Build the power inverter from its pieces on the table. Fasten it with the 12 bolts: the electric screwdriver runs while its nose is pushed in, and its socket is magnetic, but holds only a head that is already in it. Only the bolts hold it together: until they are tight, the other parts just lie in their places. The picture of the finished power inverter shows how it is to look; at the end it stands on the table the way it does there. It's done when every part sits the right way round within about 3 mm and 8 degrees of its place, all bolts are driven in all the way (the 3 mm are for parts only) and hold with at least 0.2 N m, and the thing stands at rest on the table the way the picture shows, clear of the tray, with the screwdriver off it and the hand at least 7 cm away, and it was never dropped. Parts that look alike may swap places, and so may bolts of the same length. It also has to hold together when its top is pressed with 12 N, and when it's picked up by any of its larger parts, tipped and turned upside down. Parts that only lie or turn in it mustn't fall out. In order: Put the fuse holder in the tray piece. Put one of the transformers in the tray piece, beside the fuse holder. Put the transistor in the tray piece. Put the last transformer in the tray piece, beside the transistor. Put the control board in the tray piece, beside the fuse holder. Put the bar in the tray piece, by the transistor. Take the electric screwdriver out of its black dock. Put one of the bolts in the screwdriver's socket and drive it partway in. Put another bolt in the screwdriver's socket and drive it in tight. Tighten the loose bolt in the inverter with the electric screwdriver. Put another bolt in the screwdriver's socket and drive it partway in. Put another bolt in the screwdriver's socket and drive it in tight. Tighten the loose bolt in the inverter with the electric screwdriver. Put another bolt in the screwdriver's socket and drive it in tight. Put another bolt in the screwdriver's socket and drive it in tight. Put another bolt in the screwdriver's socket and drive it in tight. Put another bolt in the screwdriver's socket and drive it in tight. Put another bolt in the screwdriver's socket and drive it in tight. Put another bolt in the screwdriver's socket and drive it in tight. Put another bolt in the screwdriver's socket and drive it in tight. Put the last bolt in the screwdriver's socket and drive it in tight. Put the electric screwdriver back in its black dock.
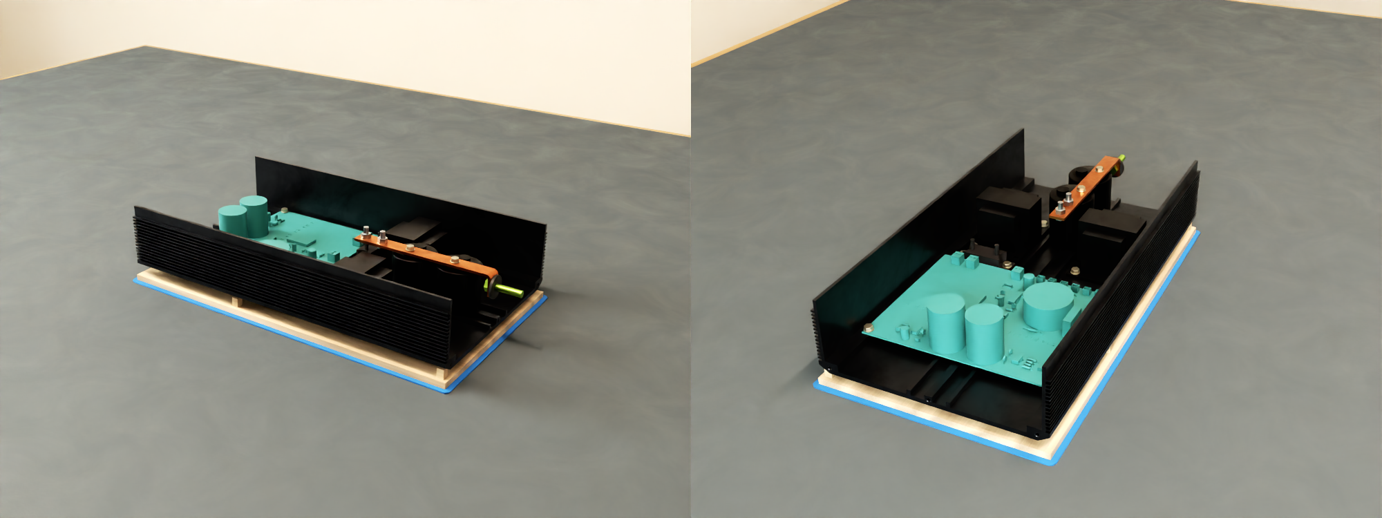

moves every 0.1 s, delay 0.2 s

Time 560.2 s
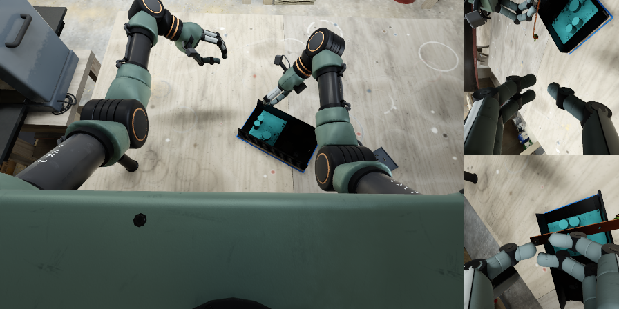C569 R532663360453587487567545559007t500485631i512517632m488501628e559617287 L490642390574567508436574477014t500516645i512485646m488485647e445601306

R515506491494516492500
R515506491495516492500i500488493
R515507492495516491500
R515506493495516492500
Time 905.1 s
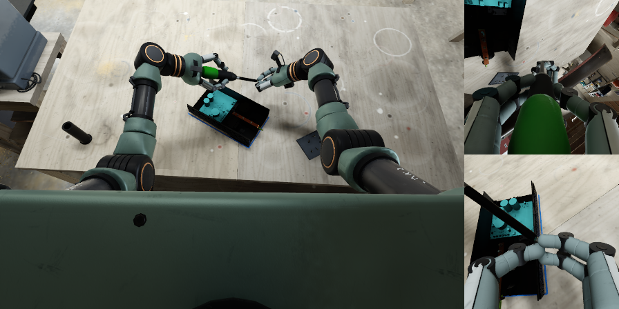C569 R525674391437572530556515582000t500495629i512504630m488503630e561611295 L493653380579555527513442580020t500520645i512484646m488483646e445620284

R498499498 L500498499503502501500
R498499498 L500498499505503502500
R498499498 L500498498506503502500
L500497498505503502500
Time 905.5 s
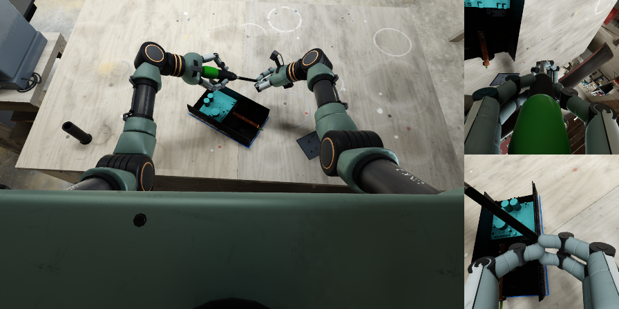C569 R524674390437572530555515582000t500495629i512504630m488503630e561612295 L492653380579555527516439577020t500520645i512484646m488483646e445620284

L500498498505503502500
R500498498 L501498499506504501500
R500497498 L500498499505504501500
R500496499 L500498499505503502500
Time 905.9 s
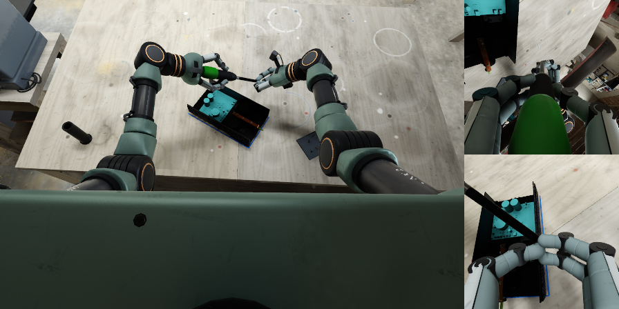C569 R524674391437572530555515582000t500495629i512504630m488503630e560612295 L493653380579555527522433571020t500520645i512484646m488483646e445620284

R500496499 L500499498505503502500
L500499498505503501500
R500497498 L500499498505503501500
R499498498 L500499499505504502500
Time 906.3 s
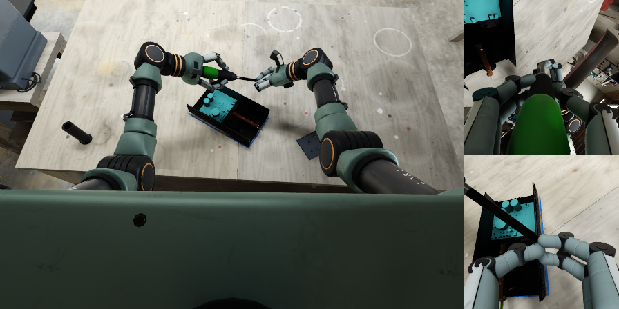C569 R524674391437572530555515582000t500495629i512504630m488503630e561612295 L492653380579555528527429565020t500520645i512484646m488483646e445620284

L500499499505504502500
R498499498 L500499499505503502500
L501499499505503502500
R498498498 L501498498504503502500
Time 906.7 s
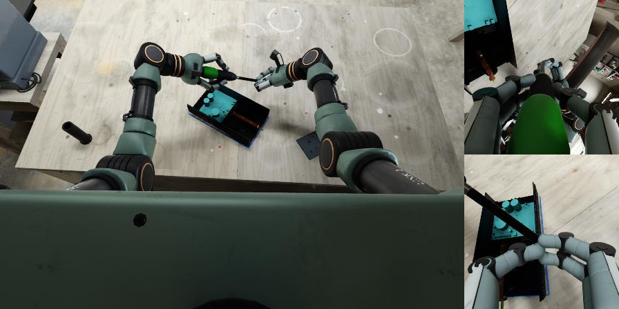C569 R524674391437572530555515582000t500495629i512504630m488503630e560612295 L492653380579555528532425558020t500520645i512484646m488483646e445620284

hold
hold
L501499499500500500500
hold
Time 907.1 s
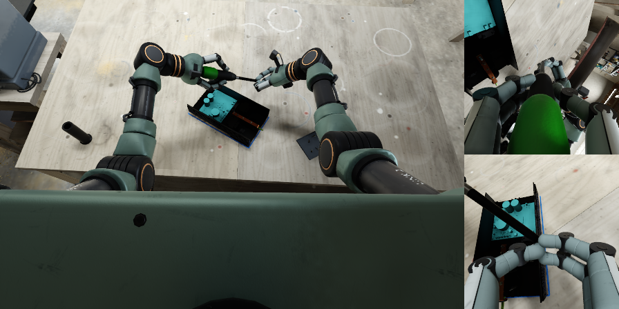C569 R524674390437572530555515582000t500495629i512505630m488503630e560612295 L492653380579555528535423554020t500520645i512484646m488483646e445620284

Lt500468484
hold
R499498498
R500499498i500498499
R501500498t500501499m500498499
R502500499i500499499m500499499
R503500499
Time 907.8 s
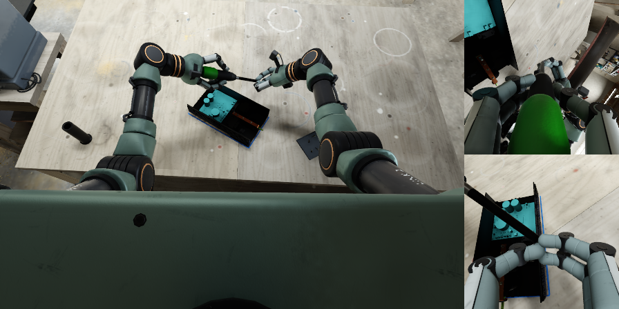C569 R524674390437571530555515582000t500495629i512505630m488503630e560612295 L492653380579555528535423554020t500520645i512484646m488483646e445620284

R503500500t500501500
Ri500499500m500499500
R502499499t500500501
Rt500500499
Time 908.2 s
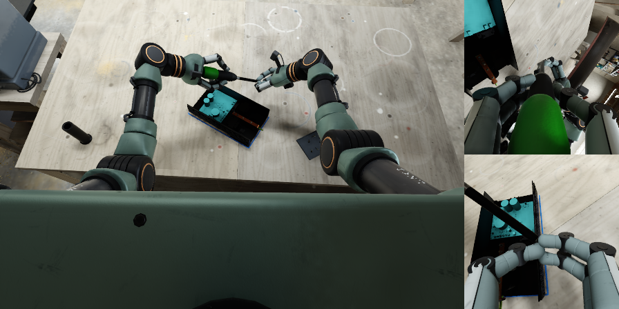C569 R524675391437572530555515582000t500495629i512505630m488503631e561611296 L493653380579555528535424554020t500520645i512484646m488483646e445620284

hold
Rt500500499i500500499
Rt500501500
hold
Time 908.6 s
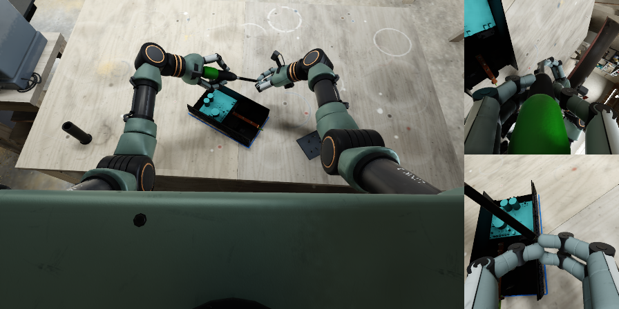C569 R525675391437572530555515582000t500494629i512504630m488503631e561611296 L493653380579555528535424554020t500520645i512484646m488483646e445620284

hold
Rm500500499
hold
Ri500499500
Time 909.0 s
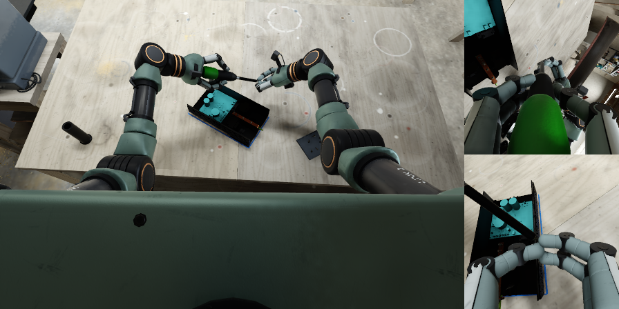C569 R525675391437572530555515582000t500495629i512505630m488503631e561611296 L493653380579555528534424554020t500520645i512484646m488483646e445620284

Rm500499500
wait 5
Rt500499500i500501500m500500499 L499497498
Rt500496500i500504500m500504500 L497496497
Rt500493500i500507500m500508500 L493494496500500501500
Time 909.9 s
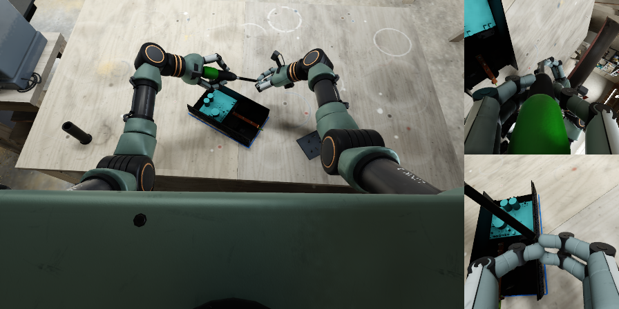C569 R525675391437572530555515582000t500495629i512505631m488504631e561611296 L492653380579555528535424554020t500520645i512484646m488483646e445620284

Rt500493500i500507500m500508500 L489493496500500502500
L482493497499501506500
L474495498498502511500
L468495501497503516500
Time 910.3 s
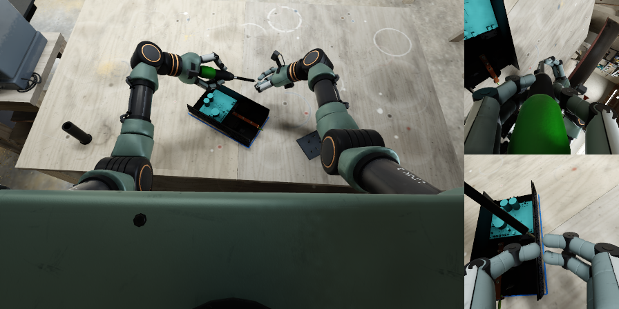C569 R525675391437572530555515582006t500488629i512511631m488511631e561611296 L489651379577557527537425555020t500520645i512484646m488483646e442620283

L464497504496503520500
L461498505495503522500
L459499504494502523500
L459499505493501523500
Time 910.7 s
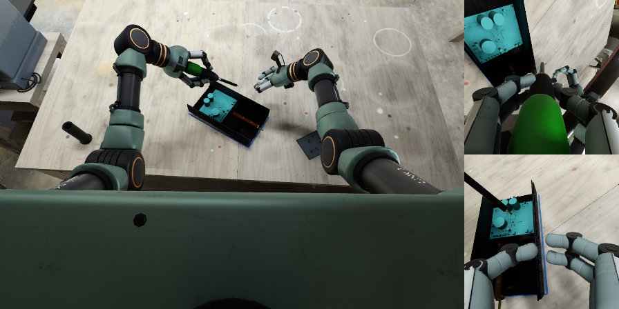C569 R525675391437572530555515582008t500487629i512513631m488512631e561611296 L474651380561576521556440556020t500520645i512484646m488483646e439616290

L459499506493500523500
L460500505493499523500
L459500504493499523500
L463499504493498521500
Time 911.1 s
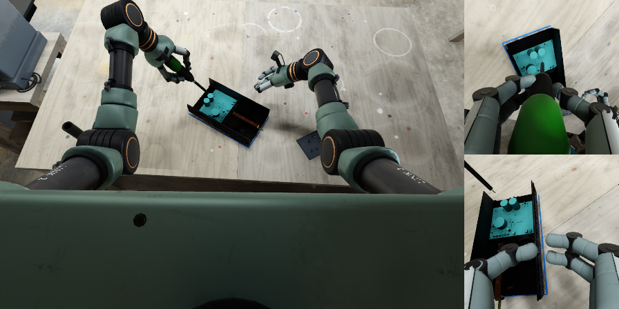C569 R525675391437572530555515582008t500487629i512513631m488512631e561611296 L455652383532594511573468561020t500520645i512485646m488483646e438609298

L467498503493498519500
L478498501495499514500
L487499500497499508500
L494499499499499504500
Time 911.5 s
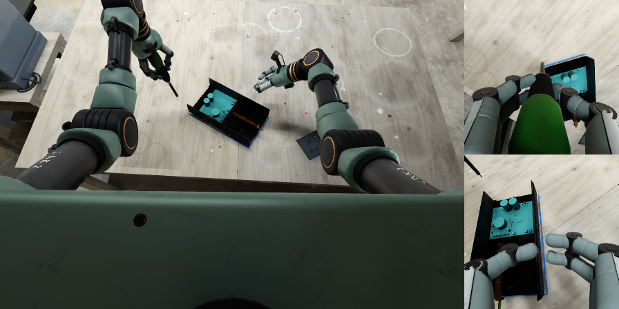C569 R525675391437572530556515582008t500487629i512513631m488512631e561611295 L439652384503600501577497564020t500520645i512485646m488483646e439603304

hold
hold
hold
hold
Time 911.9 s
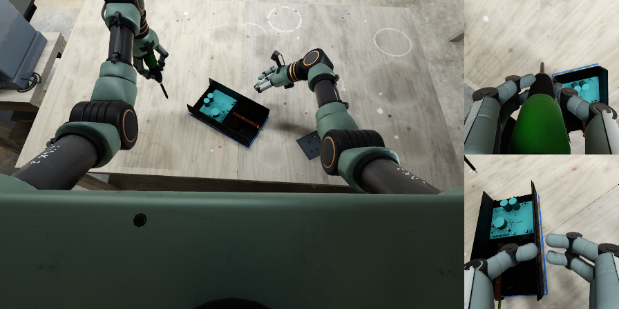C569 R525675391437572530555515582008t500487629i512513631m488512631e561611295 L436652385498600499576502565020t500520645i512485646m488483646e439602305

hold
B498495500
B494485500
B489474501
B485463501
L507494496 B482455501
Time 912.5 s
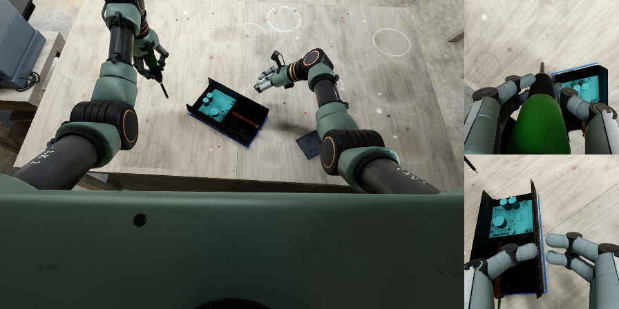C569 R526675390437572530556515582008t500487629i512513631m488512631e565611294 L437653384498600499576502565020t500520645i512485646m488483646e444602303

B479448501
B477444501
B476441501
B476439501
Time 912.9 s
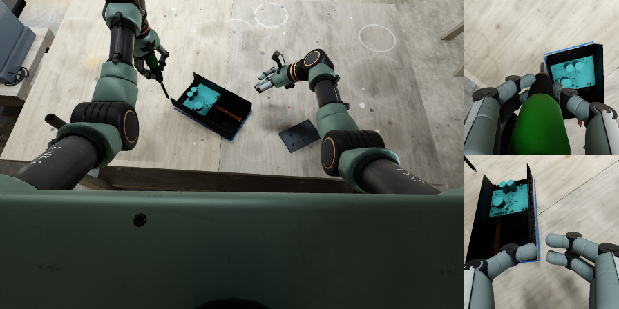C569 R525675391437572530556515582008t500487629i512513631m488512631e564611294 L437652385498600499576502565020t500520645i512485646m488483646e442602304

B476440501
B477443501
B478446501
B481452500
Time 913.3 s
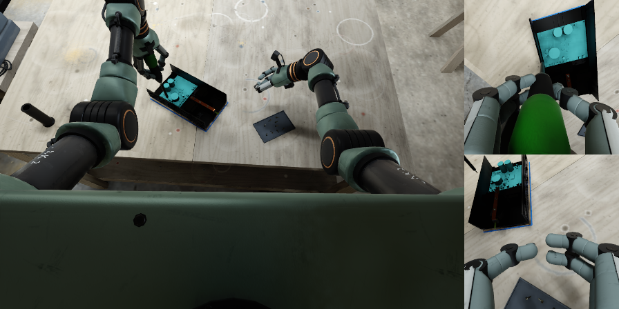C569 R525675391437572530555515582008t500487629i512513631m488512631e564611294 L436652385498600499576502565020t500521645i512485646m488483646e442602304

B484462500
B488471501
B492481501
B497491500
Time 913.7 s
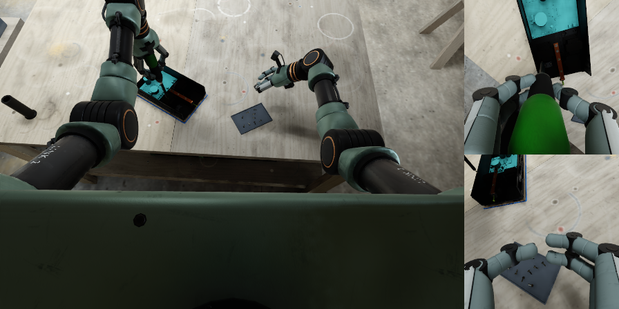C569 R524675391437571530555515582008t500487629i512513631m488512631e561611296 L436652385497600499576502565020t500521645i512485646m488483646e439602305

hold
hold
hold
hold
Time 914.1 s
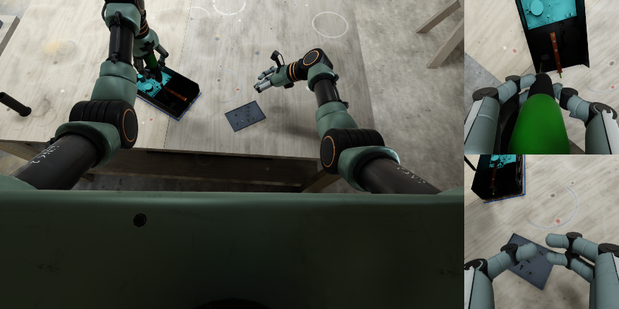C569 R525675391437572530555515582008t500487629i512513631m488512631e561611296 L436652385498600499576502565020t500520645i512485646m488483646e439602305

hold
hold
hold
hold
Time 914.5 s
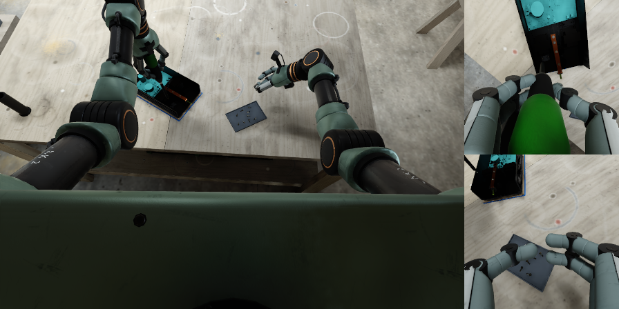C569 R525675391437572530555515582008t500487629i512513631m488512631e561611295 L436652385498600499576502565020t500521645i512485646m488483646e439602305

hold
hold
hold
hold
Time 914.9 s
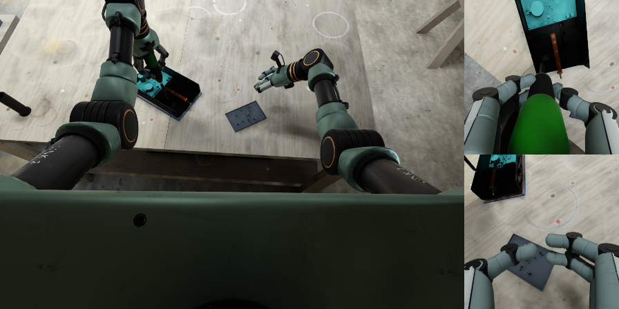C569 R525675391437572530555515582008t500487629i512513631m488512631e561611295 L436652385498600499576502565020t500521645i512485646m488483646e440602305

hold
hold
hold
hold
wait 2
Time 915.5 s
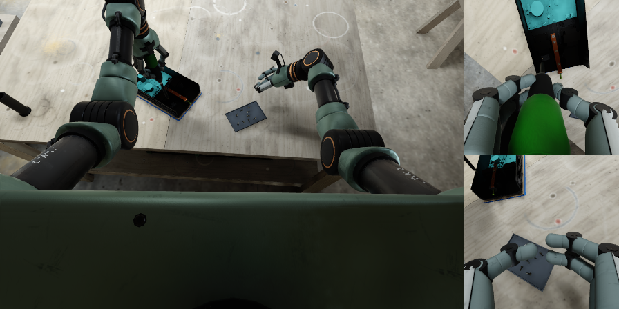C569 R525675391437572530555515582008t500487629i512513631m488512631e561611295 L436652385498600499576502565020t500521645i512485646m488483646e439602305

hold
hold
hold
hold
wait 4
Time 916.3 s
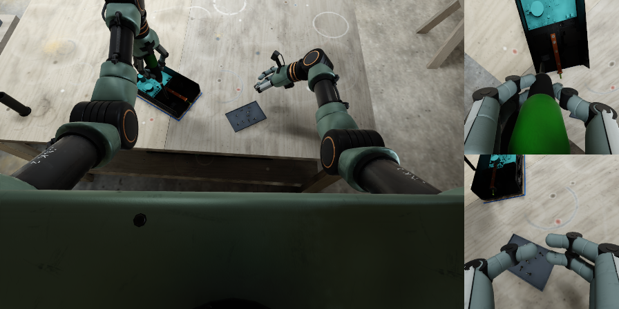C569 R525675391437572530555515582008t500487629i512513631m488512631e561611295 L436652385498600499576502565020t500521645i512485646m488483646e439602305

hold
hold
hold
hold
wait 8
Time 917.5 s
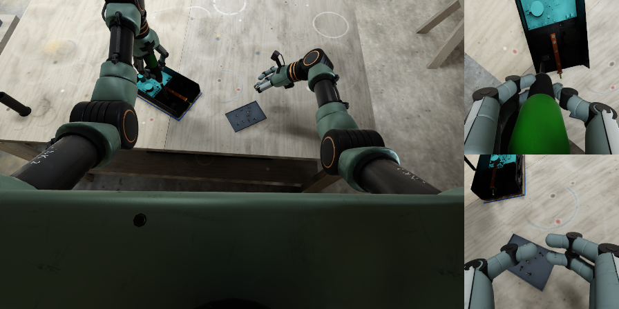C569 R525675391437572530555515582008t500487629i512513631m488512631e561611295 L436652385498600499576502565020t500521645i512485646m488483646e439602305

hold
hold
hold
hold
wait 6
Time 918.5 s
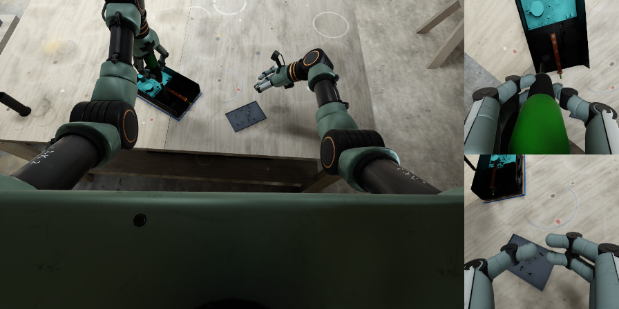C569 R525675391437572530555515582008t500487629i512513631m488512631e561611295 L436652385498600499576502565020t500521645i512485646m488483646e439602305

hold
hold
hold
hold
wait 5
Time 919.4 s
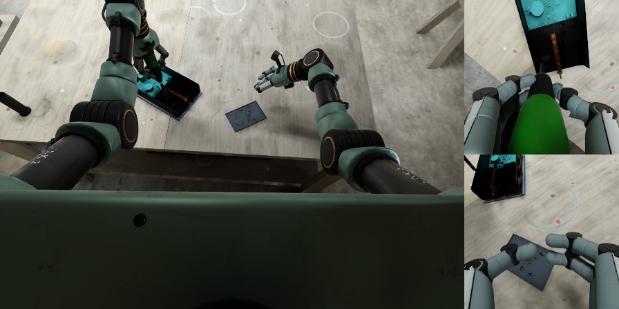C569 R525675391437572530555515582008t500487629i512513631m488512631e561611295 L436652385498600499576502565020t500521645i512485646m488483646e439602305

hold
hold
hold
hold
hold
Lm500529485
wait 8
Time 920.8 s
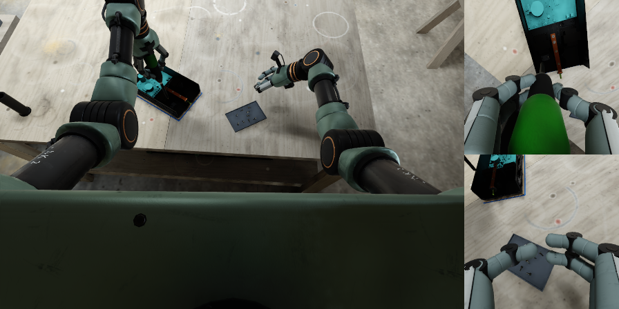C569 R525675391437572530555515582008t500487629i512513631m488512631e561611295 L436652385498600499576502565020t500521645i512485646m488483646e439602305

hold
hold
hold
hold
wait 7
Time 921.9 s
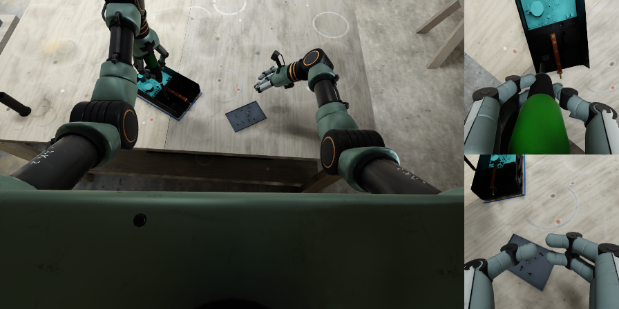C569 R525675391437572530555515582008t500487629i512513631m488512631e561611295 L436652385498600499576502565020t500521645i512485646m488483646e439602305

hold
hold
hold
hold
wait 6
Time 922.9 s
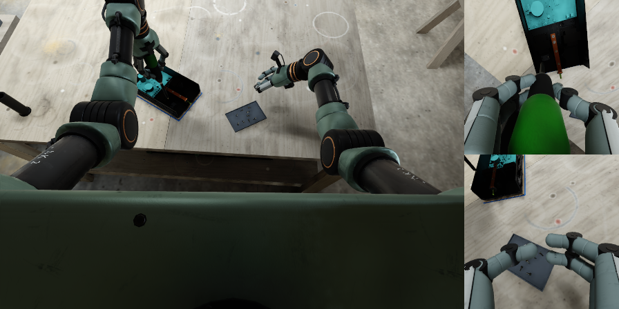C569 R525675391437572530555515582008t500487629i512513631m488512631e561611295 L436652385498600499576502565020t500521645i512485646m488483646e439602305

hold
hold
hold
hold
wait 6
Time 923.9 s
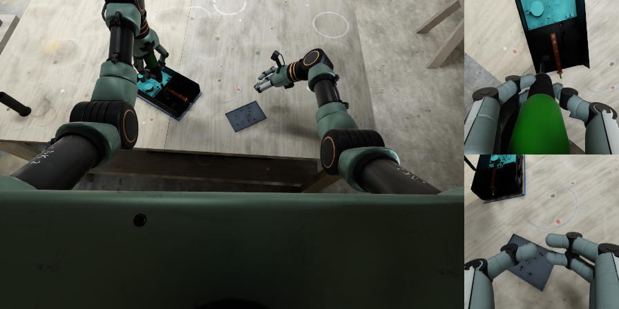C569 R525675391437572530555515582008t500487629i512513631m488512631e561611295 L436652385498600499576502565020t500521645i512485646m488483646e439602305

hold
hold
hold
hold
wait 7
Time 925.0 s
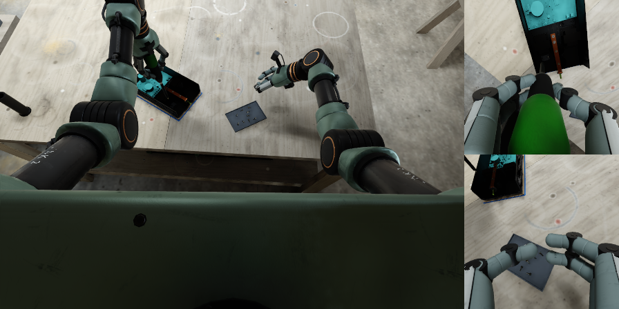C569 R525675391437572530555515582008t500487629i512513631m488512631e561611295 L436652385498600499576502565020t500521645i512485646m488483646e439602305

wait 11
L500498498
L500502498
L500506498
L500512499
L500517499
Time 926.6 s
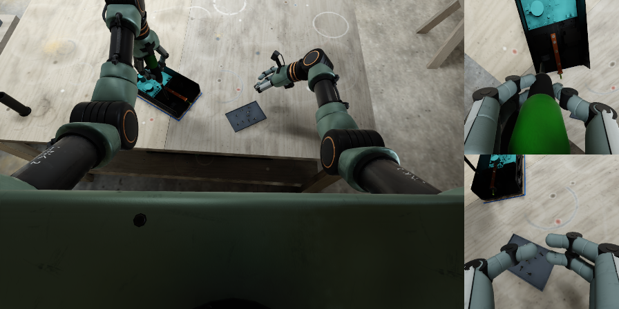C569 R525675391437572530555515582008t500487629i512513631m488512631e561611296 L436654385498600499576502565020t500521645i512485646m488483646e439602305

L499518499
L499518498
L499514498
L500510498
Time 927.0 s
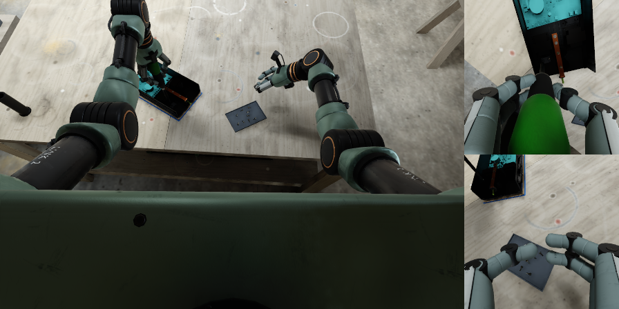C569 R525675391437572530555515582008t500487629i512513631m488512631e561611295 L436663385498600499576502565020t500521645i512485646m488483646e439602305

L501505498
L501501498
hold
L500498499
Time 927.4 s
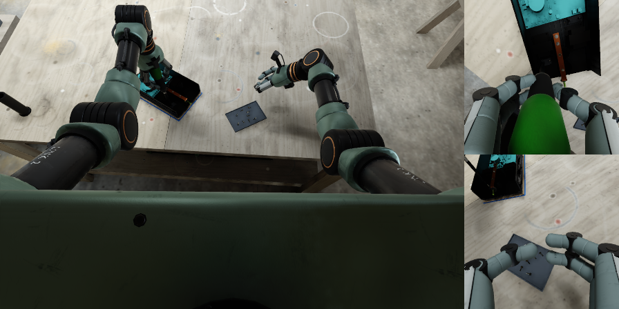C569 R525675391437572530555515582008t500487629i512513631m488512631e561611295 L436667385498600499576502565020t500521645i512485646m488483646e439602305

hold
hold
hold
hold
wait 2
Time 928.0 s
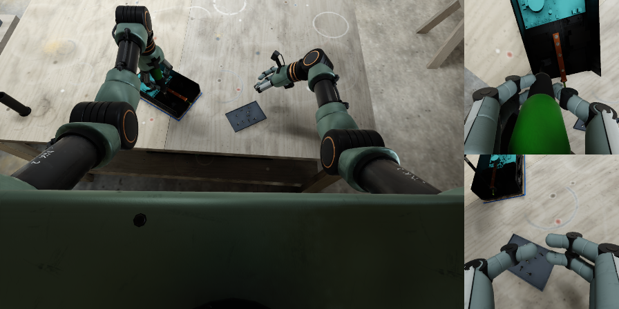C569 R525675391437572530555515582008t500487629i512513631m488512631e561611295 L436667385498600499576502565020t500521645i512485646m488483646e439602305

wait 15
L501498498
hold
L501499498
L501500498
L501500498
L500499498
hold
L500498498
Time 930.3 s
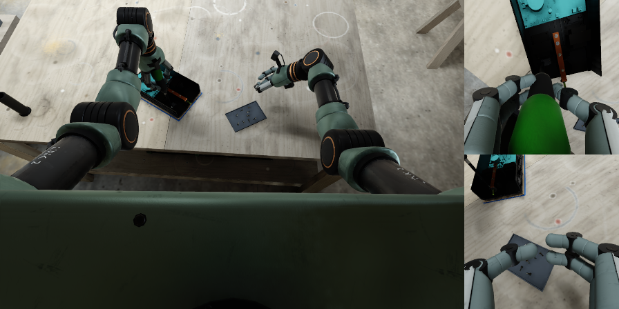C569 R525675391437572530555515582008t500487629i512513631m488512631e561611295 L436668385498600499576502565020t500521645i512485646m488483646e439602305

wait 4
L500499499
L500500498
L500500498
L500500498
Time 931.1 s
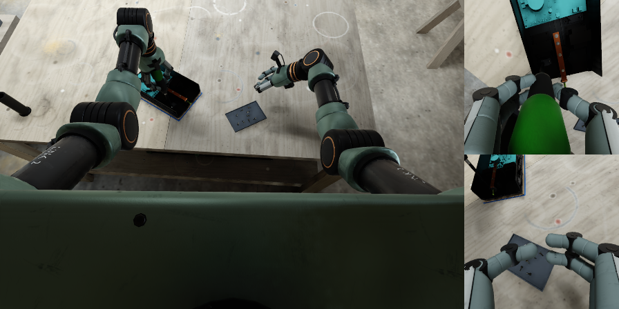C569 R525675391437572530555515582008t500487629i512513631m488512631e561611296 L436669385498600499576502565020t500521645i512485646m488483646e439602305

L500500498
L500501498i500524489
hold
hold
